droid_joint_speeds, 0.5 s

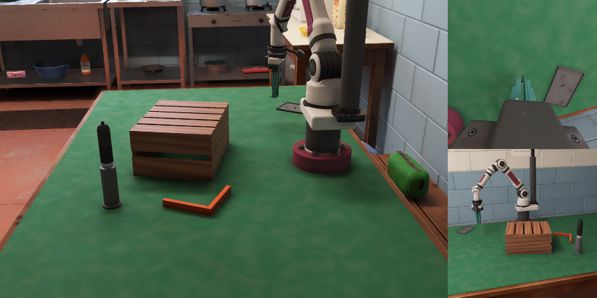R joints 78 31 108 -10 46 -66, 89 -384 860, 2 -3 -100, -43 -90 1, 6. Camera 329 1348 1376, -3 -92 -39, -100 4 -2

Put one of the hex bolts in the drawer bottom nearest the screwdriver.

[-0.73, -0.18, 0.03, -0.38, 0.33, -0.06, 0.99]
